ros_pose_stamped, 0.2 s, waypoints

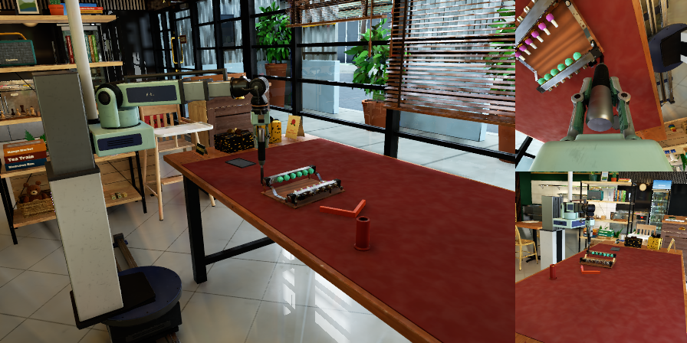R 498 -410 211, 1 1 -100, -90 43 0, 29. Base. Camera -263 -1731 593, 46 83 -31, 87 -50 -4
pose: {position: {x: 0.4982, y: -0.4104, z: 0.2115}, orientation: {x: -0.532, y: 0.847, z: 0.001, w: 0.004}}
gripper: {position: 0.0293}
base: {forward: 0.0000, left: 0.0000, turn_left: 0.000}

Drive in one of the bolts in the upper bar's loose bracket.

pose: {position: {x: 0.4973, y: -0.4145, z: 0.2085}, orientation: {x: -0.531, y: 0.847, z: -0.006, w: -0.003}}
gripper: {position: 0.0004}
